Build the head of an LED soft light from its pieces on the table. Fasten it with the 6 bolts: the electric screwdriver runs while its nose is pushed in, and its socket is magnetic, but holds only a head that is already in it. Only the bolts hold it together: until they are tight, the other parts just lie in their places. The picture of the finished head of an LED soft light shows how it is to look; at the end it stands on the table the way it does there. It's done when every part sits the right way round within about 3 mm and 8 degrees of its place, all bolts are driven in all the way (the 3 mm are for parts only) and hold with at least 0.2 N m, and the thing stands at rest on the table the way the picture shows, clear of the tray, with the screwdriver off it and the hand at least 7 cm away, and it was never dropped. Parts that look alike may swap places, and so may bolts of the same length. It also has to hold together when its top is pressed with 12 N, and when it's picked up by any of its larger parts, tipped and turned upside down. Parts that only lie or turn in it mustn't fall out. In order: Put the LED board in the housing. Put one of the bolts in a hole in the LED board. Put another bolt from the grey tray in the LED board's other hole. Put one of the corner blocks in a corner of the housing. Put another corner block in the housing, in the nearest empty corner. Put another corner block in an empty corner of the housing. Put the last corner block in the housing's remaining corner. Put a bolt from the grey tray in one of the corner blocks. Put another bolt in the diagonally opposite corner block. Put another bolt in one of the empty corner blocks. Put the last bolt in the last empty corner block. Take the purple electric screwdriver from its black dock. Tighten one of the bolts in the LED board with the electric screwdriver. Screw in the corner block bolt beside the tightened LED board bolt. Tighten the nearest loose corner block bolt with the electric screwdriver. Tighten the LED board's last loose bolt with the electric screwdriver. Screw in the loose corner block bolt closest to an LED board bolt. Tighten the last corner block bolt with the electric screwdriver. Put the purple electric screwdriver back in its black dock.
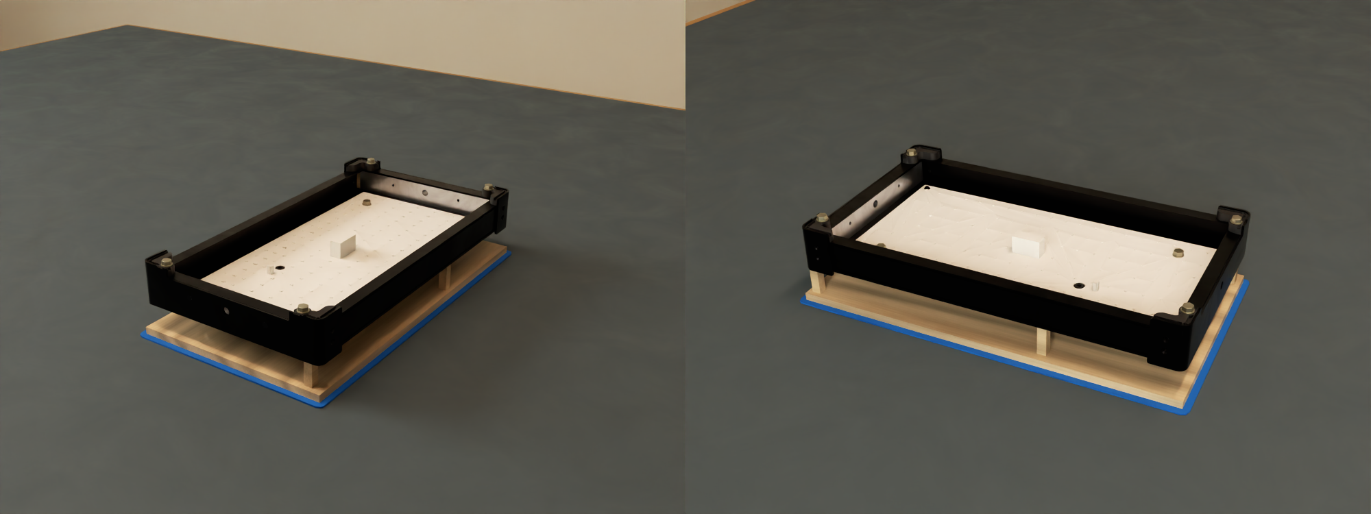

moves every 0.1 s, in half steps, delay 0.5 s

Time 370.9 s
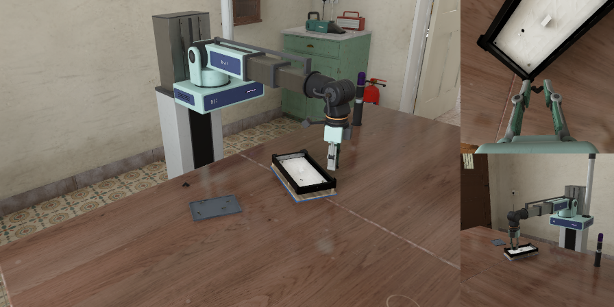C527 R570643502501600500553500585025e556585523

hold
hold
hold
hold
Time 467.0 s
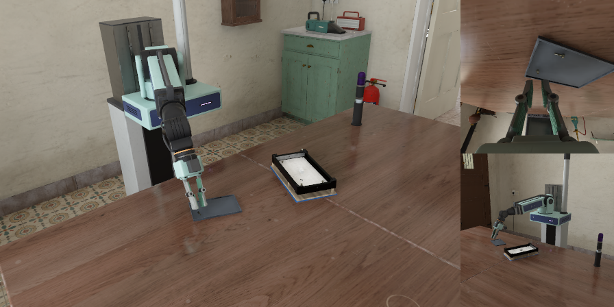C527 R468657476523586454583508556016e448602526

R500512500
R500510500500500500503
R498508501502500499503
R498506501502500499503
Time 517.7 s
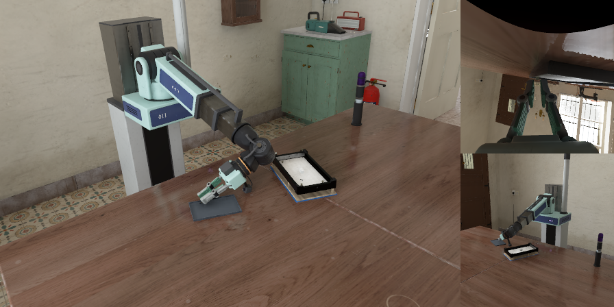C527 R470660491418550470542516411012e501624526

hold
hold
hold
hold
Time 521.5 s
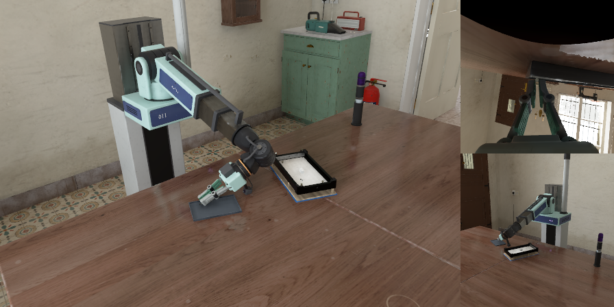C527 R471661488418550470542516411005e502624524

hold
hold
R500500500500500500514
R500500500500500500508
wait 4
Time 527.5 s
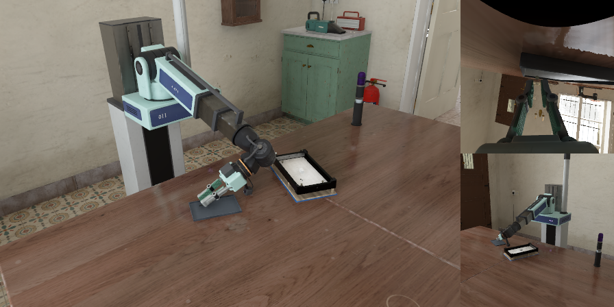C527 R471659488418549470542515410014e502623523

R504496505489502505500
R503498501495502503500
R500500500496502502504
hold
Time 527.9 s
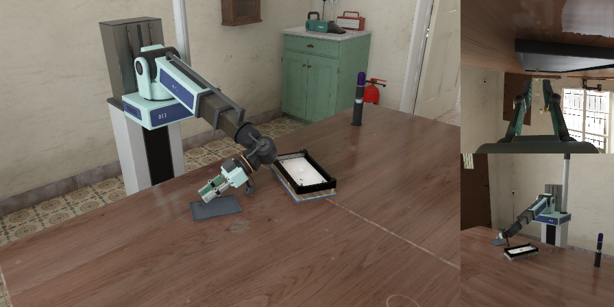C527 R472656489417544467539504408021e504623525

R500500500500500500500
hold
hold
R500500500500500500497
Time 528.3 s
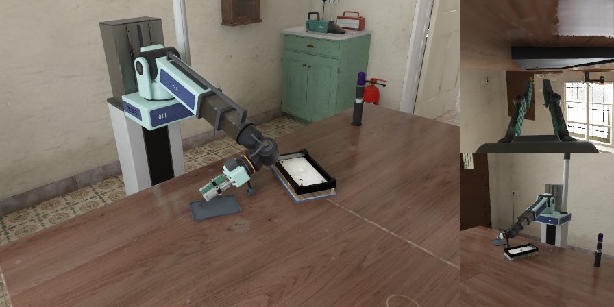C527 R473656489415541466537500407021e505624526

hold
hold
hold
hold
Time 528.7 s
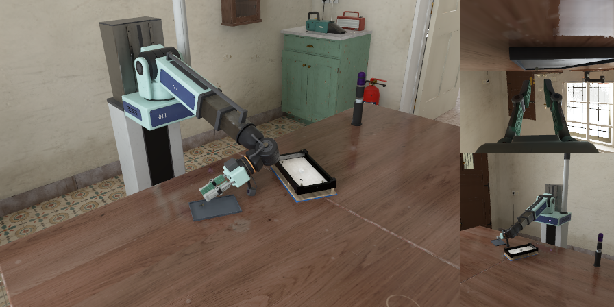C527 R473656489415541466537500407025e505624526

hold
hold
hold
hold
hold
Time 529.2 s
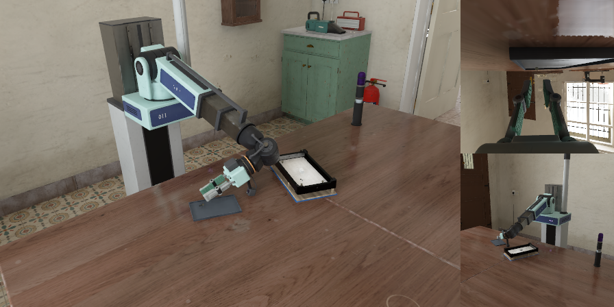C527 R473656489415541466537500407022e505624526

R500502500500500500497
R498506501500498500500
R497510499500498500494
R496512500
R496512500500498500496
R496512500
R495512498500498500500
R495512498500498500500
R495514498
R496514497
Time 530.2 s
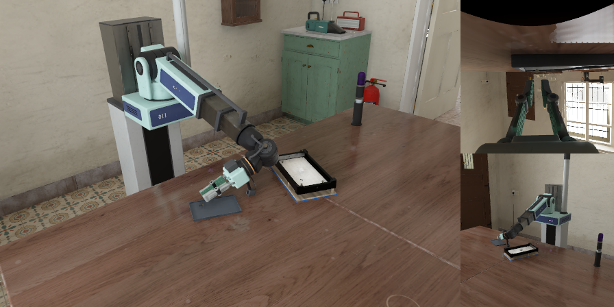C527 R472657489416541465538500407012e505626526

R496512497500500500503
R498508496500500500503
R496506497500500500503
R498506496500500500503
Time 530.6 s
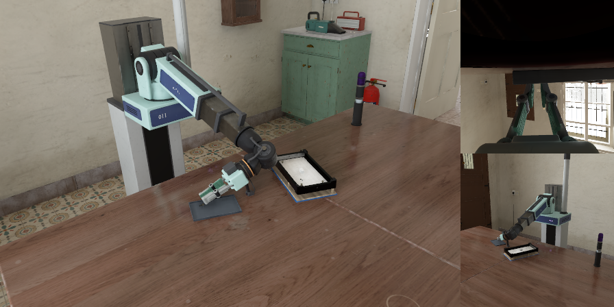C527 R472659489416541464539500408012e504628527

R497504499500500500496
R497504499
R500500500
hold
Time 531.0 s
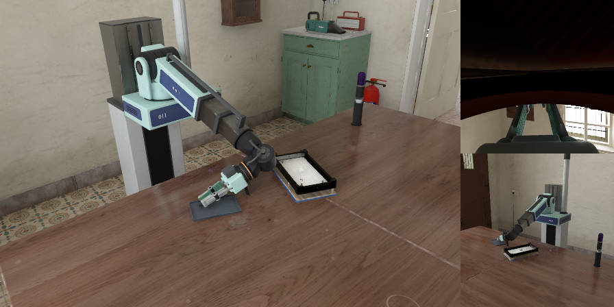C527 R471661488416541464539500408016e503629526

hold
hold
hold
hold
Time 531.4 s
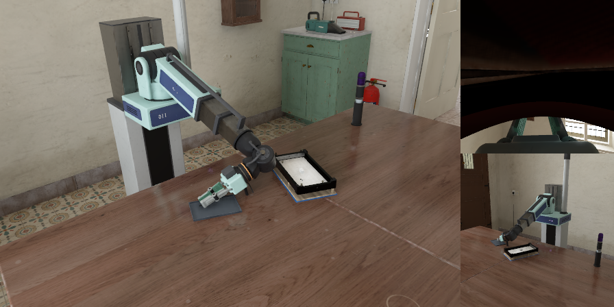C527 R471662488416540464539500408011e503629526

hold
R500500500500500500489
hold
hold
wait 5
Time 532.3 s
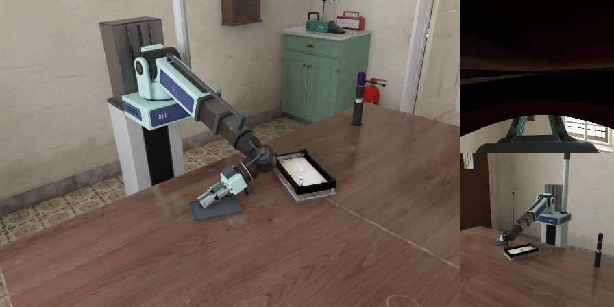C527 R471662488416541464539500408006e503629526

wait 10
R500488500
R501472497
R513454500502498495500
R533446504506498486500
R562446508511496477500
R588452508515496466500
R608460508518494460500
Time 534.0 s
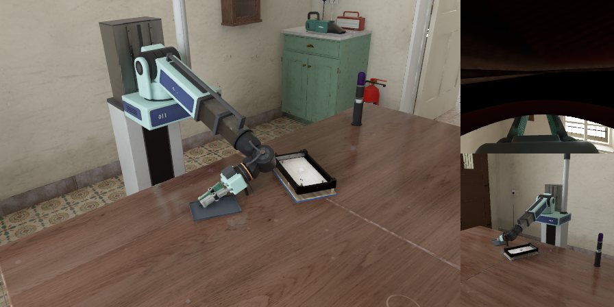C527 R471661488416541464539500408006e503628526

R618466510521494456500
R620468509521492456500
R618466505523492456500
R618462505522492454500
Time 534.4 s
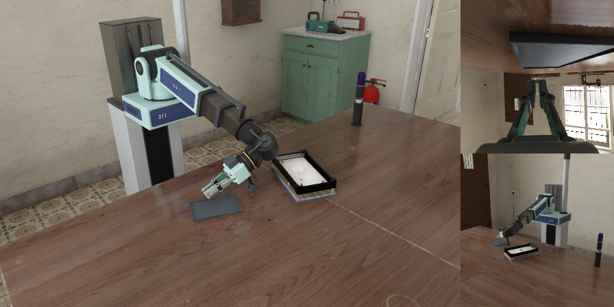C527 R478652489421550465541500409006e508614527

R618460505522494454500
R621466506525494455500
R627478505525494455500
R630488506527492454500
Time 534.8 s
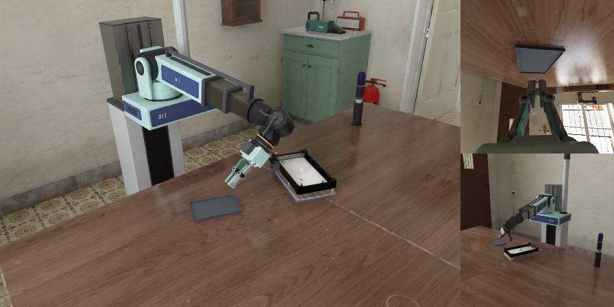C527 R498646490438572469544500410006e517599525

R630496511527492454500
R629496514527492454500
R628496516528494453500
R625496515527494456500
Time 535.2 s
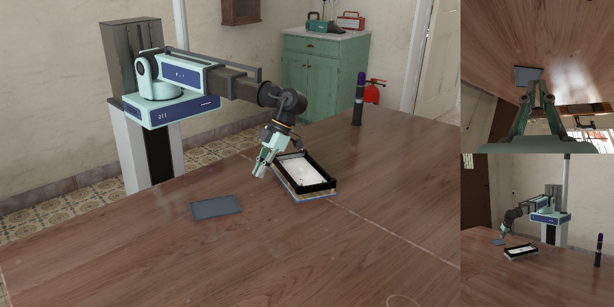C527 R521639491464591480548500412006e524586520

R617496512527494458500
R604500508524494462500
R588504504520496468500
R563512501516498477500
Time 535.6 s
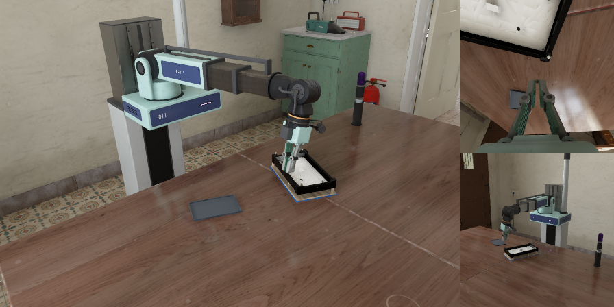C527 R544638493491599494552500415006e531581514

R538522500509498487500
R517524498505500493500
hold
hold
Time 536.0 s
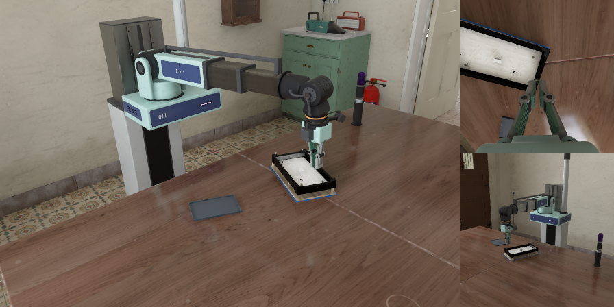C527 R561637495511599507555500417006e537581508

R500502500
hold
hold
hold
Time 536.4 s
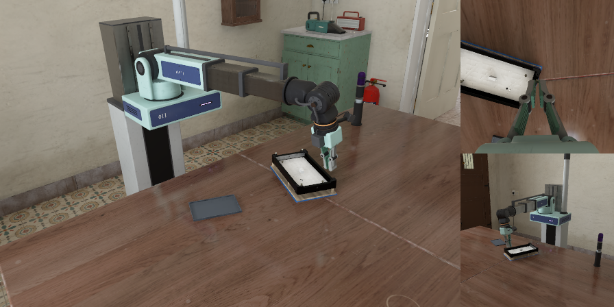C527 R568640495519597513556500417006e539585505

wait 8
R500502500
R498510501
R498520501
R497528499
R499530498
R499524498
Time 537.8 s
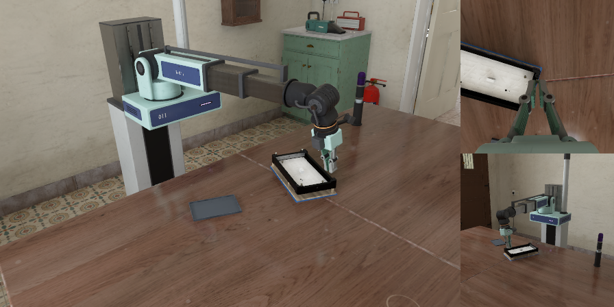C527 R568641495520597513556500417006e539585505

R500518500
R500510500
R500508500
hold
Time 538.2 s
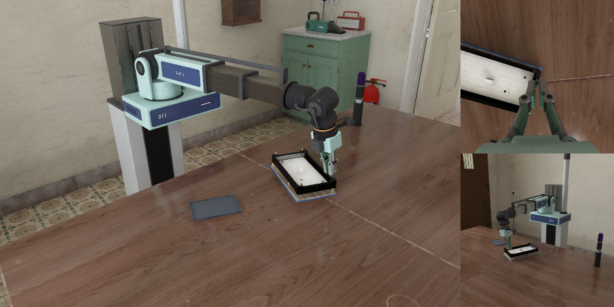C527 R568644495520597513556500417006e538588505

hold
hold
hold
hold
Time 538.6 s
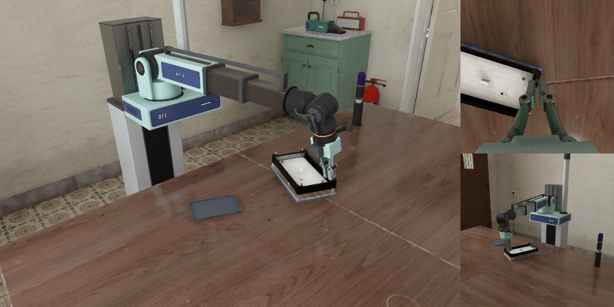C527 R567647495520597513556500417006e538591505

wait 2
R501500502499500498500
R501502502498500496500
R501504502
R500506500
R500508500
R500508500
R500508500
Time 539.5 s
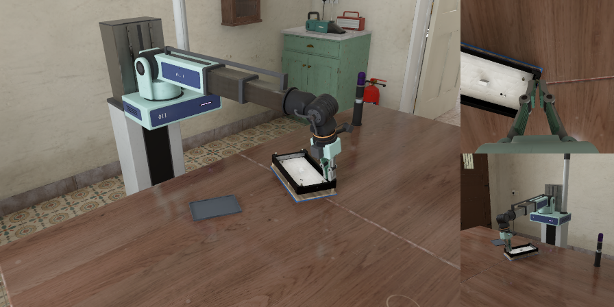C527 R568648495520597513556499417006e538591505

R500506500
R500506500
R500506500
R500506500498500501500
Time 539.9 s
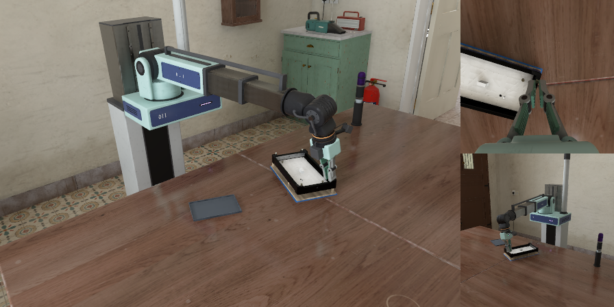C527 R568649495521597512556499417006e538592506

R501506502495500504500
R501506502495500507500
R503506501
R502508499
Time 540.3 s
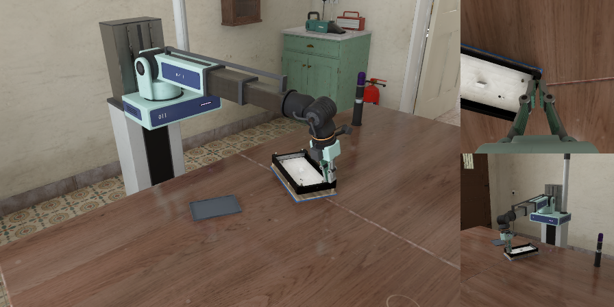C527 R568650495521597512556499417006e538593506

hold
hold
R500506500
hold
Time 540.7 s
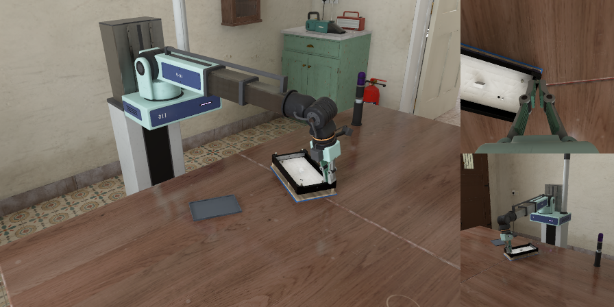C527 R568650495519598510556498417006e539593507

hold
hold
R500504500
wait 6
R500504500500498500514
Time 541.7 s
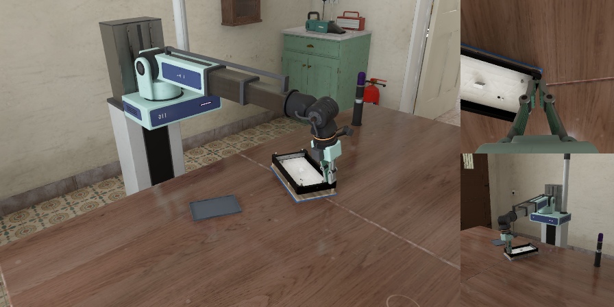C527 R568650495518598510556498417006e539593507

R500504500500498500507
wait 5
R500500500
hold
hold
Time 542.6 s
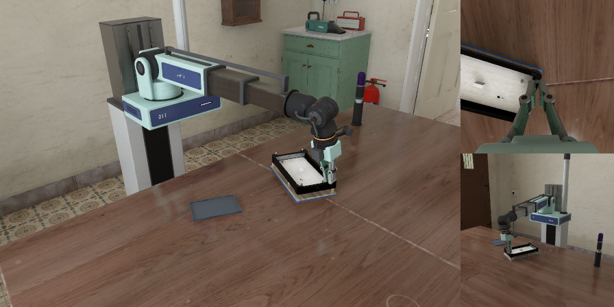C527 R568650495519598510556498417006e539593507

hold
hold
hold
hold
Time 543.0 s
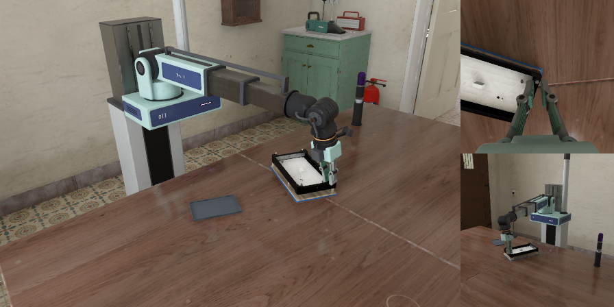C527 R568651495518598510556498417013e539593507

hold
hold
hold
hold
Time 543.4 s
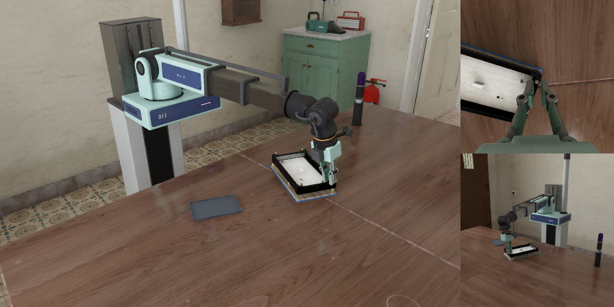C527 R568651495518598510556498417013e539593507

hold
hold
hold
hold
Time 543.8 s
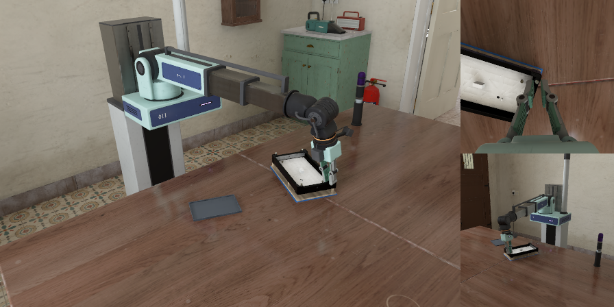C527 R568651495518598510556498417013e539593507

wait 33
R500492500
R501478497
R501460502500502500505
R504446513
R513436536498502501508
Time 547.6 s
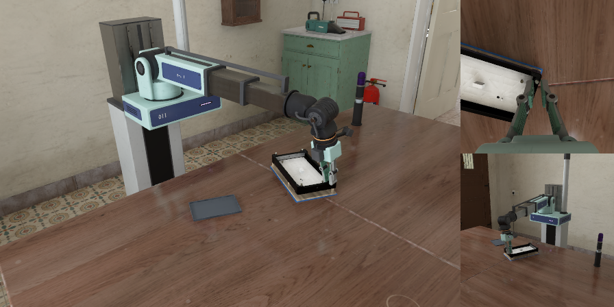C527 R568651495518598510556498417013e539593507

R529432564499500503500
R540432583497502504506
R544434596
R546434600497502504506
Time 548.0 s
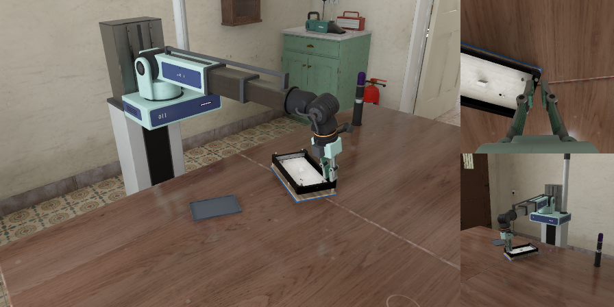C527 R568645496518598510556498417018e539589507

R546436604500502504500
R549436605500502504506
R551436606499502503500
R552436604499502503506
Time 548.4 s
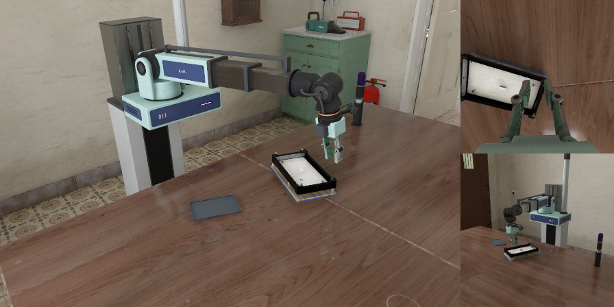C527 R574633509517598508555498417027e545578519

R549438603499502503500
R549440601500502504505
R546442600499502503500
R547440602499502503506
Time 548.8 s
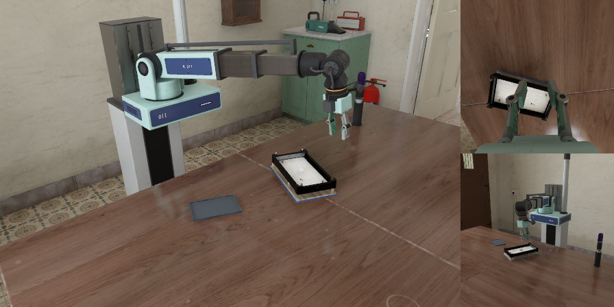C527 R582622527514599507554498416039e553568536

R548438604499502503500
R549438605498502505503
R549446607
R548458608498502505500
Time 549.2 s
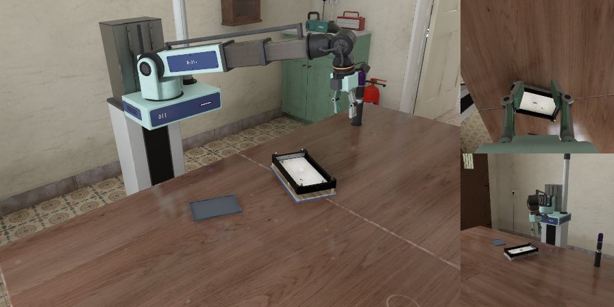C527 R592610547512599506553498415056e562559552

R547476611499504503500
R546488613500504504500
R547496617500502504500
R550498618498502505504
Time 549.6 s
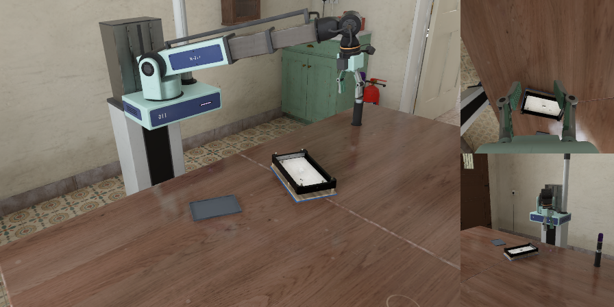C527 R600601563510599504552499415061e571549568

R550502618
R549502616497502504500
R551502615499502503497
R554500616500504504500
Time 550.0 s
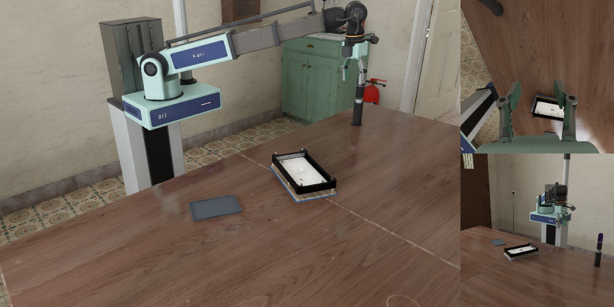C527 R608597583507600503550499413061e580546585

R555500620500504504500
R555498618498502505500
R549498612498502505500
R543498599
